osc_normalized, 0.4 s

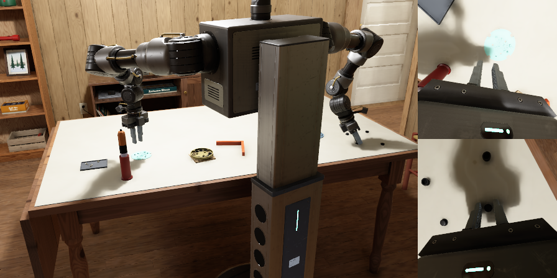R 156 -666 778, -26 -43 -87, -86 52 0, 26. L 557 281 858, 0 0 -100, 32 -95 0, 22. Base. Camera -957 743 1509, 81 -44 -39, -49 -87 -3

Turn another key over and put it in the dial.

[0.005, -0.004, 0.004, 0.000, 0.000, 0.000, 0.58, 0.000, 0.000, 0.000, 0.000, 0.000, 0.000, 0.61, 0.000, 0.000, 0.000]
